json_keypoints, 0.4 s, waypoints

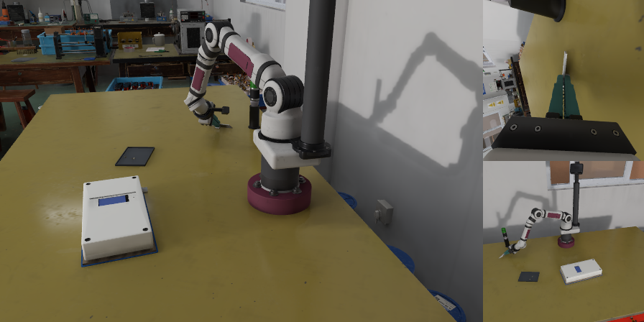R 70 -577 788, -41 -70 -58, 29 50 -81, 2. Camera 314 918 1303, -20 -89 -41, -97 22 0
{"arm": {"points": [119.2, -493.2, 857.8, 66.3, -582.5, 796.6, 72.7, -571.5, 779.0]}}

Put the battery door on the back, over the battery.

{"arm": {"points": [119.0, -493.4, 863.3, 66.6, -582.1, 801.0, 72.5, -571.9, 784.8]}}
